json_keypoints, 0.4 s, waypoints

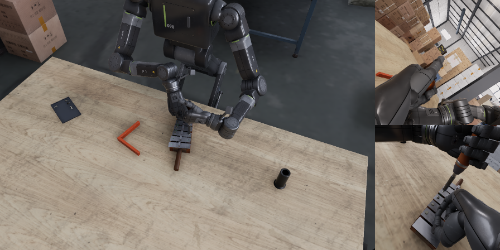R 342 151 54, -13 22 -97, 85 52 0, 0, tips 18 40 106, 19 50 107, 7 44 65, -10 42 57, -21 41 52. L 394 162 225, -56 -81 20, -83 55 -10, 0, tips 68 -94 79, 22 -32 69, 5 -30 61, -12 -28 58, -29 -50 72. Base. Camera 1167 517 1083, -58 -25 -77, -40 91 1
{"right": {"points": [358.3, 124.6, 170.2, 333.8, 146.0, 54.3, 350.9, 156.4, 54.3], "thumb": [17.6, 39.5, 105.8], "index": [19.4, 50.2, 107.1], "middle": [6.7, 44.0, 64.6], "ring": [-10.5, 41.9, 57.3], "little": [-21.5, 40.8, 52.2]}, "left": {"points": [460.8, 259.1, 200.9, 385.9, 167.7, 223.8, 402.5, 156.8, 225.8], "thumb": [67.8, -94.3, 78.9], "index": [21.6, -32.4, 69.5], "middle": [5.0, -29.5, 60.7], "ring": [-11.6, -28.2, 58.1], "little": [-29.4, -49.7, 72.3]}, "base": [0.0, 0.0, 0.000]}

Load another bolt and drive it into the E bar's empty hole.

{"right": {"points": [358.3, 124.5, 170.3, 333.8, 145.8, 54.3, 350.8, 156.3, 54.4], "thumb": [17.8, 41.8, 104.4], "index": [20.1, 48.4, 105.7], "middle": [6.7, 44.1, 64.6], "ring": [-10.7, 42.1, 57.0], "little": [-21.1, 40.8, 52.1]}, "left": {"points": [459.2, 259.9, 202.2, 384.1, 168.3, 224.4, 400.7, 157.4, 226.4], "thumb": [64.4, -95.9, 79.6], "index": [22.2, -35.0, 64.0], "middle": [5.1, -32.7, 58.2], "ring": [-11.7, -30.5, 54.5], "little": [-29.4, -49.8, 71.7]}, "base": [-0.1, 0.2, 0.000]}
